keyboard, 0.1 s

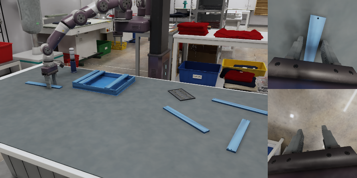R -155 432 2206, 0 100 0, -100 0 -10, 50. L -517 515 1330, 1 100 0, -35 0 -94, 50. Base. Camera 532, 0 38 92, 100 0 0

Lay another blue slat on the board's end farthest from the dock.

L> f1
